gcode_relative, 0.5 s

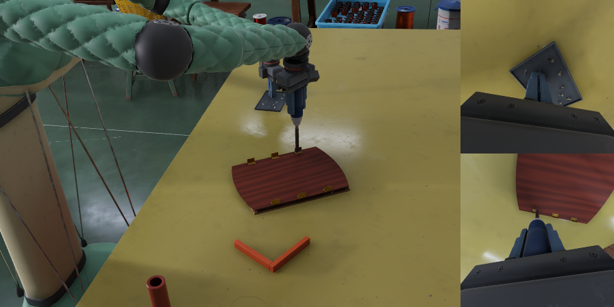R 787 160 937, -1 3 -100, -54 -84 -2, 36. L 623 555 776, 0 0 -100, 65 -76 0, 2. Camera 1040 -1172 1655, -28 80 -54, 96 28 -9

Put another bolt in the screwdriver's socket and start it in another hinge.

T1 G91 G1 X-1.6 Y1.0 Z-5.2 A0.0 B0.6 C0.0 S0.0
T2 G91 G1 X-0.1 Y0.1 Z0.0 A-0.2 B0.0 C0.0 S0.3
